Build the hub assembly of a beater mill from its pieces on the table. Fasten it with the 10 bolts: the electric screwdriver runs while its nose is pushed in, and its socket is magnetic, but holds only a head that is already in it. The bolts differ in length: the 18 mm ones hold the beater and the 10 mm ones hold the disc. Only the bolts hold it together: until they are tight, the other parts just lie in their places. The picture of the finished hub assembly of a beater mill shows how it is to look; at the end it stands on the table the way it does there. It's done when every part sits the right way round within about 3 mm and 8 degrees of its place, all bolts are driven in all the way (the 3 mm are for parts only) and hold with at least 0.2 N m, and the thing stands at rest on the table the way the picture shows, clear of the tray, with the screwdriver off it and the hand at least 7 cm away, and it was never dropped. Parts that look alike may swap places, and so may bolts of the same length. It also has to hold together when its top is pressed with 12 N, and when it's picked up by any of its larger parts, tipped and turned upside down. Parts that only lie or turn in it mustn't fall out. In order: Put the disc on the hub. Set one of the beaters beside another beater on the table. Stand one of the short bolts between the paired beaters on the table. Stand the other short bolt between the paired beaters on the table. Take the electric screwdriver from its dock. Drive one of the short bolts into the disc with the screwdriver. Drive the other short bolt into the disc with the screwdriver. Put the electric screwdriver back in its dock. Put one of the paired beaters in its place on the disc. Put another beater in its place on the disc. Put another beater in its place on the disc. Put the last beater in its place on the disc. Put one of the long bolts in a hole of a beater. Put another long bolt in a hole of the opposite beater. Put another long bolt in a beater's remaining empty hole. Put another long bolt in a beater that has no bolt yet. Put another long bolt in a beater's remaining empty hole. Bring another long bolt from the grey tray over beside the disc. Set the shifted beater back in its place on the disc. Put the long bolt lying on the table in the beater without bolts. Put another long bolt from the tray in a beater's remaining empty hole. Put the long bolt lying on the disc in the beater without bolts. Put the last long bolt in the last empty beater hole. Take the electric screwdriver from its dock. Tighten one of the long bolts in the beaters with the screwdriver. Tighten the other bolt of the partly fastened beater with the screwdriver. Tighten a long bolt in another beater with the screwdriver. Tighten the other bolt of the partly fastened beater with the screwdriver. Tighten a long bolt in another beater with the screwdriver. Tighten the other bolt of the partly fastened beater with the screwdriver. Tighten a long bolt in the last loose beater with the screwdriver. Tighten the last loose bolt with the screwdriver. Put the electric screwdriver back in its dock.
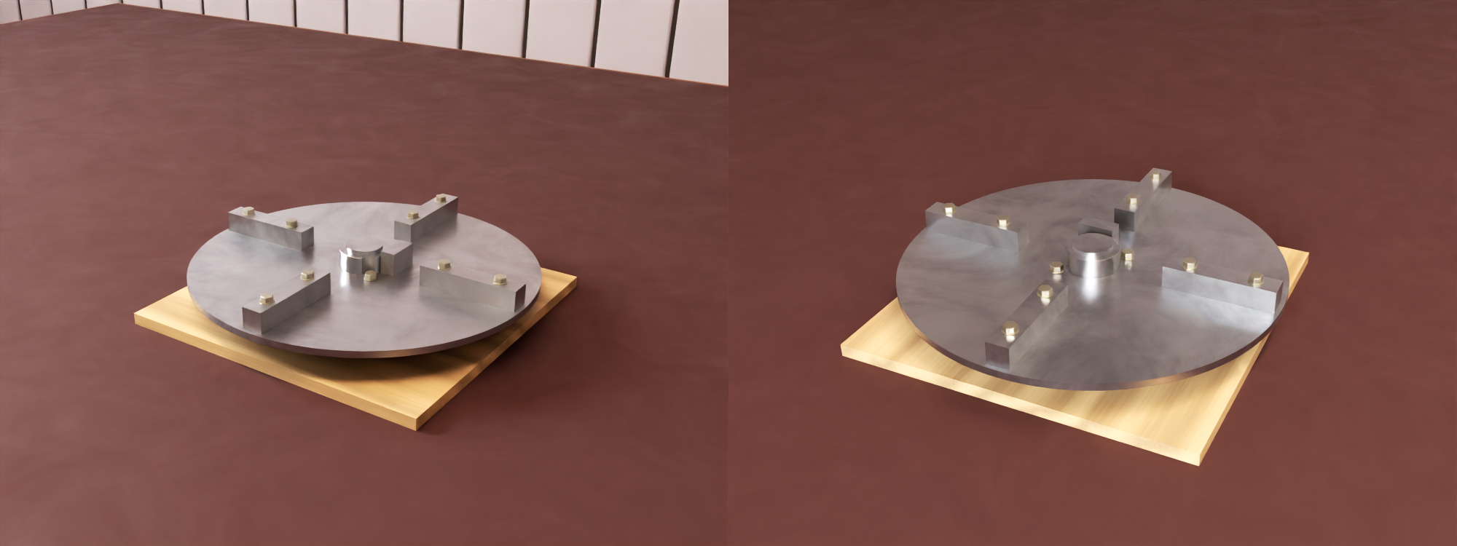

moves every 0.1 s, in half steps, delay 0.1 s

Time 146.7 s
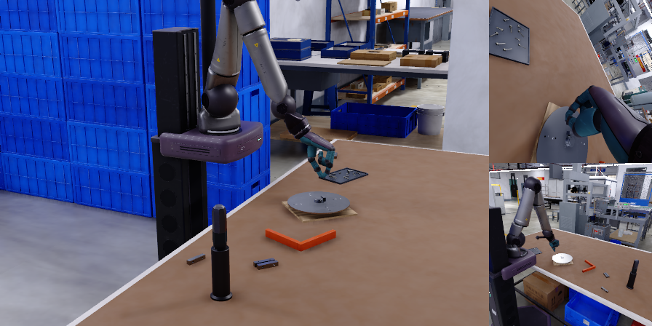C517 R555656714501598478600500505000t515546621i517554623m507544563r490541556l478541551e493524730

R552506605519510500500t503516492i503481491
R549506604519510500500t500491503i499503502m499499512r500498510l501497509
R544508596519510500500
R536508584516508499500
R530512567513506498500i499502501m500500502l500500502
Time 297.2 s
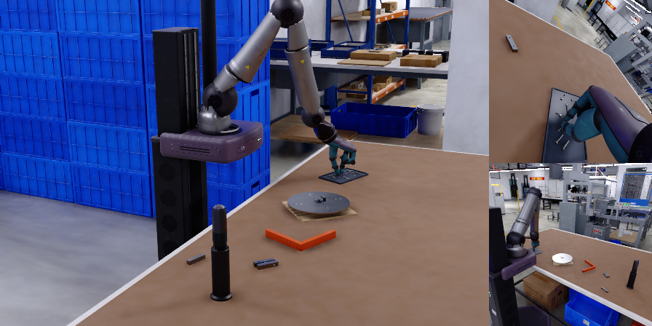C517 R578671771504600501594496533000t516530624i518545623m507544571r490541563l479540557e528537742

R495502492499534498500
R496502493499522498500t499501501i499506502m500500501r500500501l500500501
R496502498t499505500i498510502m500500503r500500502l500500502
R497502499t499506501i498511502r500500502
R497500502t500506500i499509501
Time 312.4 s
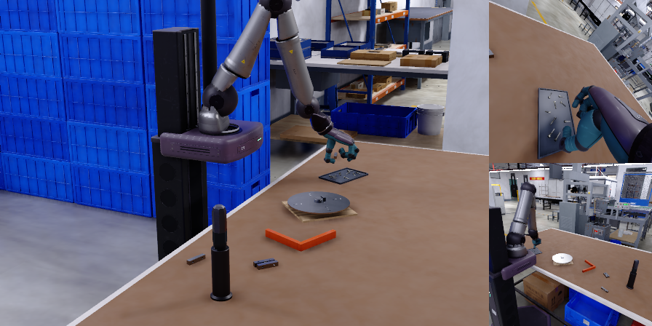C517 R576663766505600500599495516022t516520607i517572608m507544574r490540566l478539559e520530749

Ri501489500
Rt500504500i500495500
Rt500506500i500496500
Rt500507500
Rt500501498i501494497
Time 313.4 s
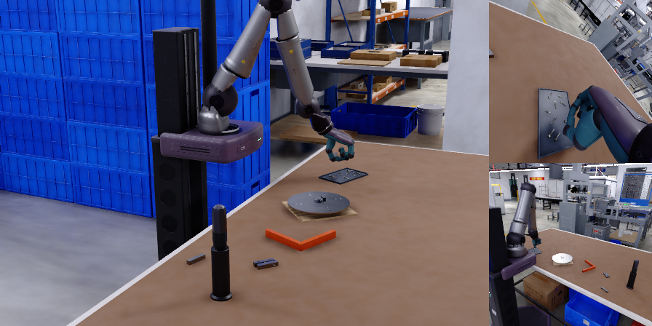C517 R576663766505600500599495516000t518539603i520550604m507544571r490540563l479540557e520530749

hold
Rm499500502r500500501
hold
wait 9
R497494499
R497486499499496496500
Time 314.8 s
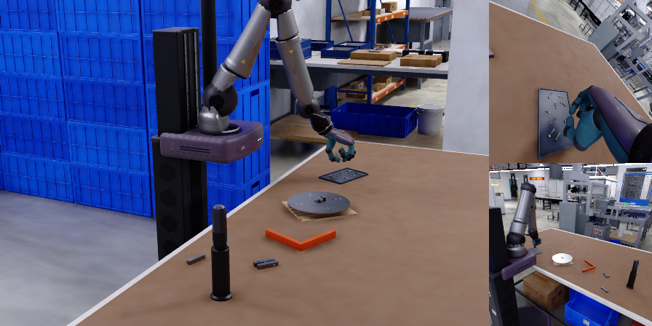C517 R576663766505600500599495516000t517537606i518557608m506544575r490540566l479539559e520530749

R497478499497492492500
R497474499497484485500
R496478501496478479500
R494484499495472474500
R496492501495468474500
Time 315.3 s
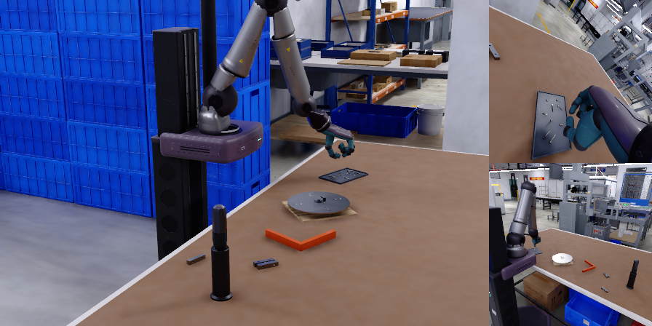C517 R577659766514599499596486526000t517537606i518557608m506544575r490540566l479539559e517528747

R494496502497466478500
R496500501497462481500
R496500501498460482500
R497502499497460485500
R497504499500460488500
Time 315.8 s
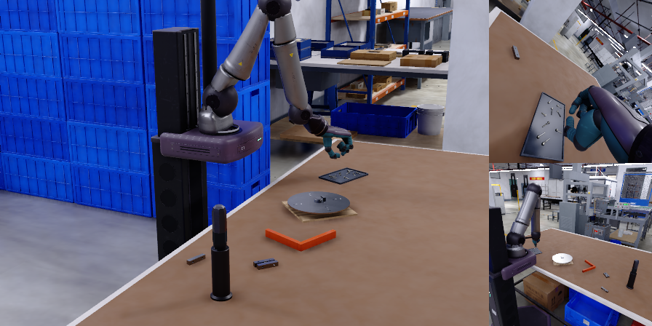C517 R577658767530595502581473552000t517537606i518557608m506544575r490540566l479539559e519531738

R497506499500458493500
R497506499499458496500
R497508499497458499500
R500508500497458502500
R500510500496458505500
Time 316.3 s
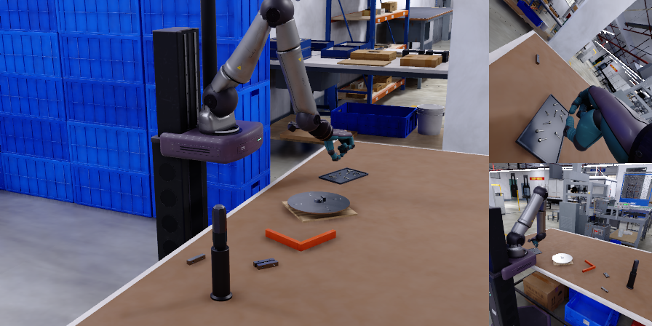C517 R577660767532594511560471575000t517537606i518557608m506544575r490540566l479539559e520535728

R501508502496458508500
R500510500493460512500
R503510501491460515500
R503512501490462518500
R503514501489462519500
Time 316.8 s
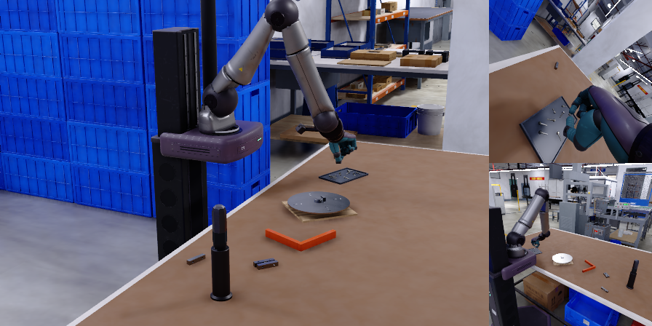C517 R577662767520597515535479591000t517537606i518557608m506544575r490540566l479539559e523538727

R503516501487464520500
R504518502485466522500
R504520502485468524500
R502524503485470524500
R502526503485474522500
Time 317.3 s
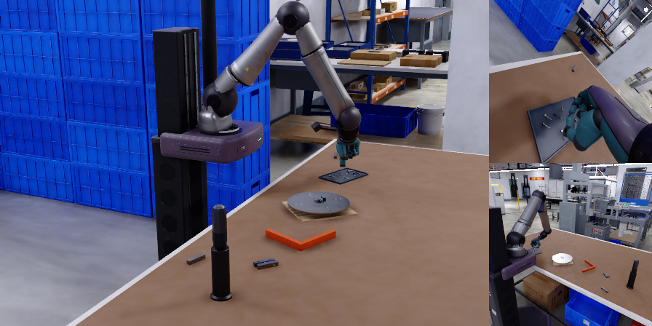C517 R578667768500600508512492599000t517537606i518557608m506544575r490540566l479539559e532541736

R501526502487480516500
R500522500490488511500
R498516501
R497510499
hold
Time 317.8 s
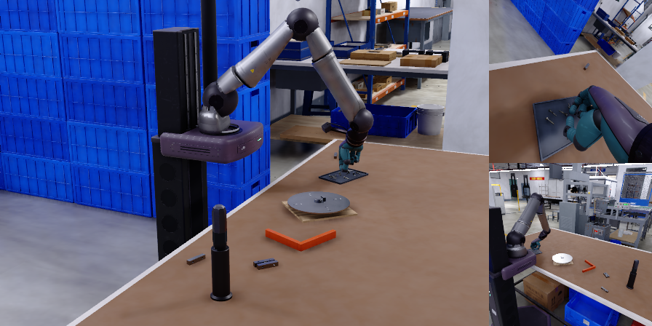C517 R578672768489599500501500600000t517537606i518557608m506544575r490540566l479539559e539546743

hold
hold
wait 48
R497502502500504500500
R493506504500508500500
R489510509500514500500
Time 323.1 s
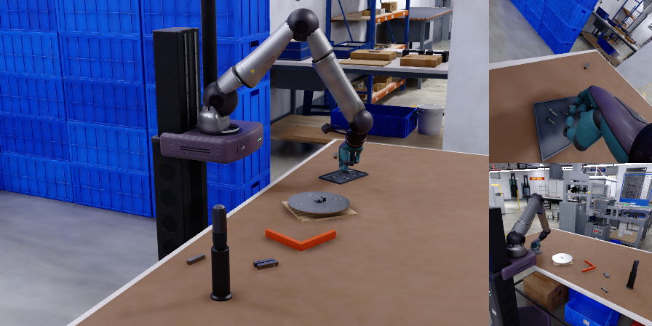C517 R577673768489599500502501600000t517537606i518557608m506544575r490540566l479539559e540547743

R489514512502516499500
R491514508502514499500
R495514503
R497510502500504500500
R497508502
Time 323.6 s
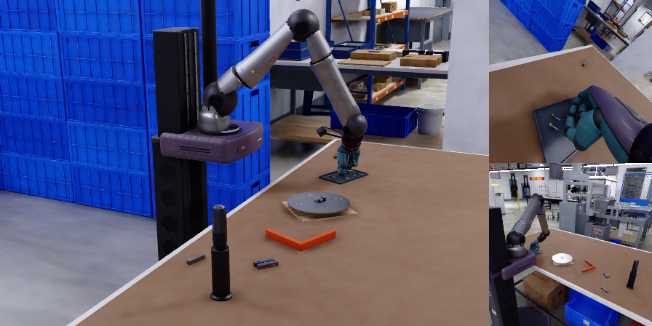C517 R576676770490599502511500599000t517537606i518557608m506544575r490540566l479539559e540547742

Ri500501500
Ri500501501
hold
R497506499i499502502
hold
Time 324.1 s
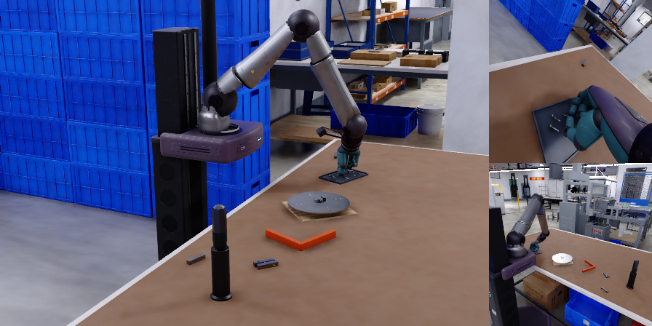C517 R576676770490599502512499599000t517537606i519556606m506544575r490540566l479539559e540548741

Ri499503503
hold
hold
Ri499503503
Ri499504503
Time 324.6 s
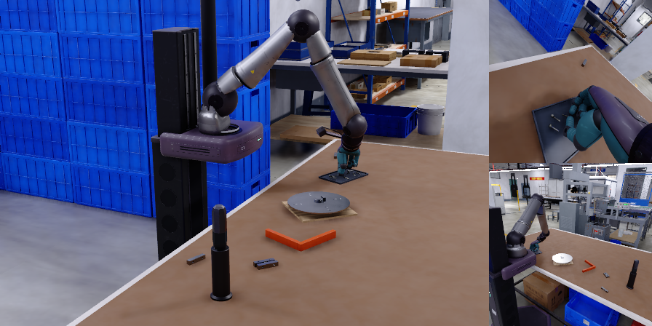C517 R576676770490599502512499599000t517537606i519556607m506544575r490540566l479539559e540548741

R497504499
R497500499i499504504
R497492499
R496484498
R497478499i499502501
R497476499i500499498
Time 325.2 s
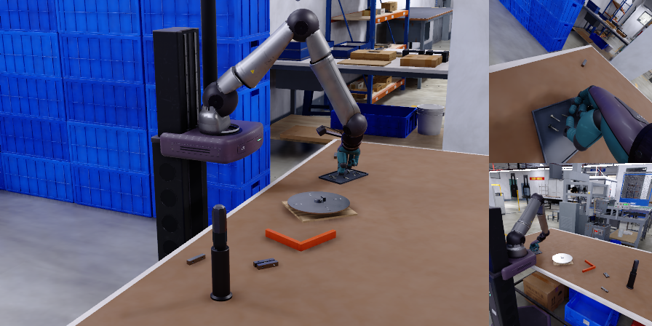C517 R576675770489599501512500599000t517537606i518559611m506544575r490540566l479539559e540547742

R496482501i500498497
R494488499
Ri500499499
hold
Ri500499500
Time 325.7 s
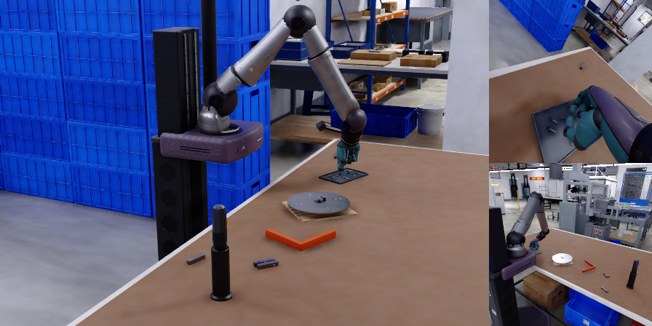C517 R576671770489599501512500599000t517537606i518558608m506544575r490540566l479539559e537544743

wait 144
R497490499500502500500
R498484501500506500500
R498474501500514500500
R498472501499524498500
R497474502499532498500
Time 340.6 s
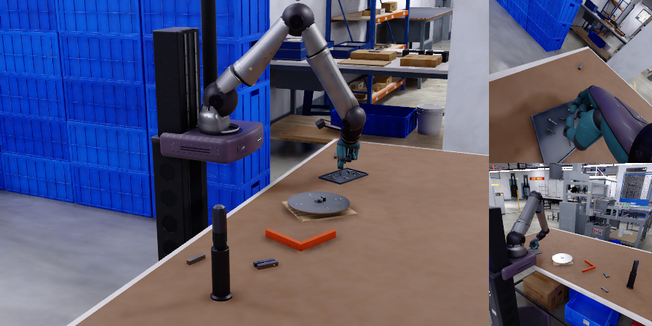C517 R576669770489599501515500599000t517537606i518557608m506544575r490540566l479539559e536543743

R497480502500536500500
R498486504500538500500e475482490
R499490506500540500500
R497494507502540499500
R496496505502540499500
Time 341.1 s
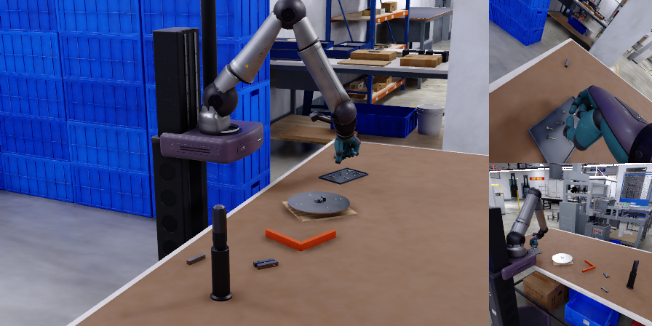C517 R576665771490599504541501591000t517537606i518557608m506544575r490540566l479539559e530537743

R498498504500538500500
R498500504500538500500
R499502506499540498500
R496504505499540498500
R496504505500538500500
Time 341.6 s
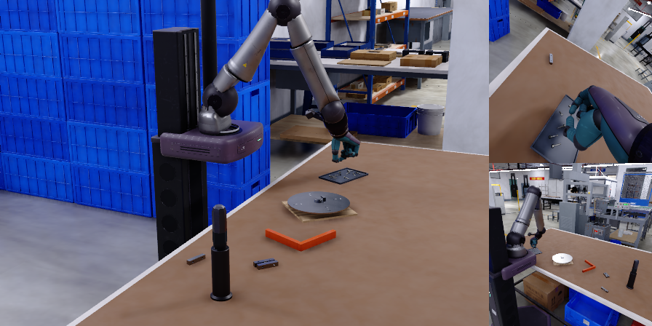C517 R576665773492599507567500574000t517537606i518557608m506544575r490540566l479539559e526535741

R498506504500536500500
R498510504500536500500
R496512505500534500500
R495516503500532500500
R497518502500528500500
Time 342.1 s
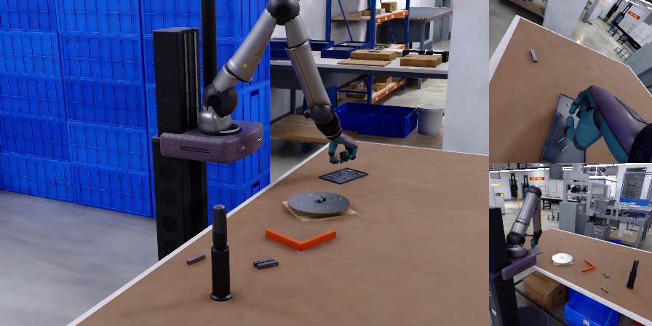C517 R576667774494599509585500552000t517537606i518557608m506544575r490540566l479539559e525535742

R498520501499522498500
R498520501499516498500
R498516501499510498500
R498512501
hold
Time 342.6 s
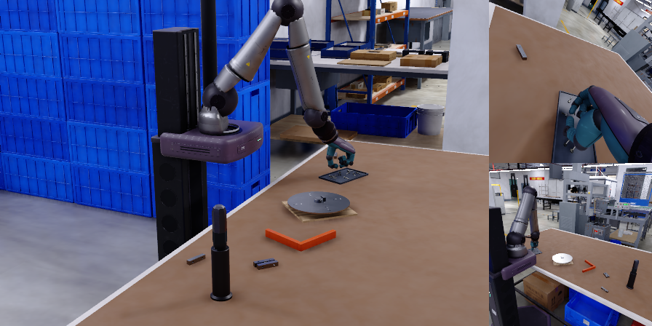C517 R576672775496599509592500538000t517537606i518557608m506544575r490540566l479539559e529536751

R499502498
hold
hold
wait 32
R499504503500506500500
R503508508500510500500
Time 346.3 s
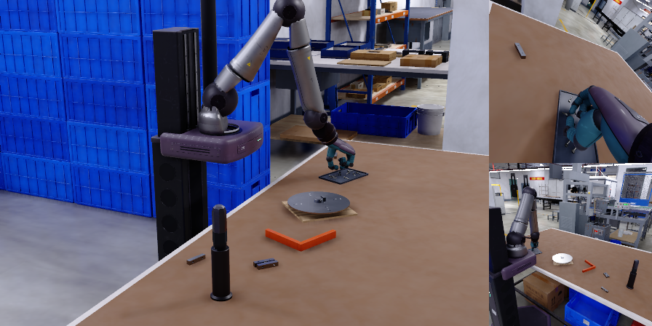C517 R576673775496600509593500537000t517537606i518557608m506544575r490540566l479539559e530537752

R503512512500514500500
R505514511500514500500
R503514508500510500500
R501512504
R498508501
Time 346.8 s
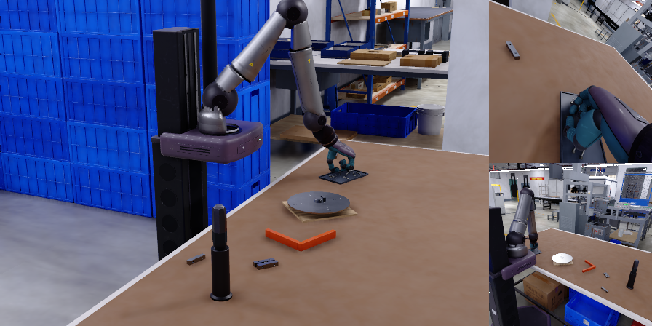C517 R577676777497599510596500529000t517537606i518557608m506544575r490540566l479539559e533539758

R497504499
hold
R497500499
hold
hold
hold
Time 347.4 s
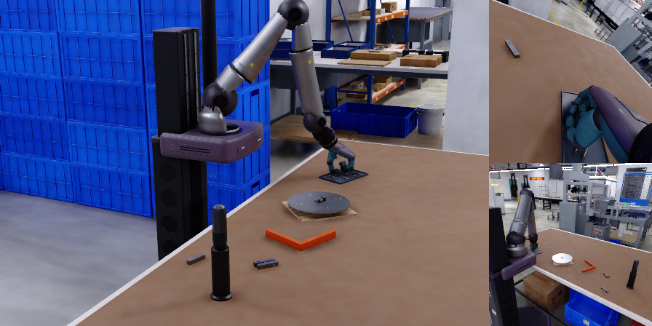C517 R577677777497599510596500529000t517537606i518557608m506544575r490540566l479539559e534540759

hold
hold
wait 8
R499498498
R499496498t500503500i501495500
hold
